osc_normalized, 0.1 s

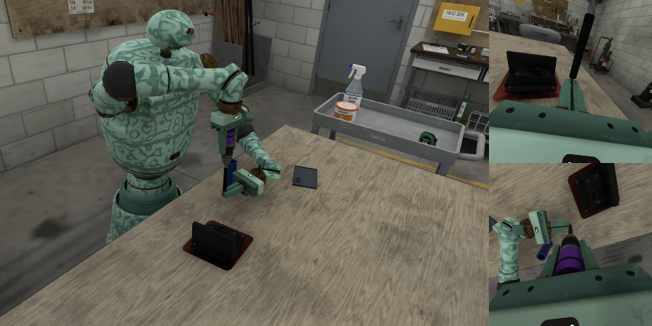R 493 -139 257, 0 0 -100, -11 -99 0, 35. L 497 -131 83, -26 -96 -6, -96 26 0, 3. Base. Camera 1030 -970 784, -43 75 -50, 84 53 9

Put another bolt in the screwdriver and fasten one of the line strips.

[0.000, 0.002, 0.001, -0.001, 0.005, 0.000, 0.55, 0.002, 0.004, 0.000, 0.083, -0.028, 0.000, 1.00, 0.000, 0.000, 0.000]
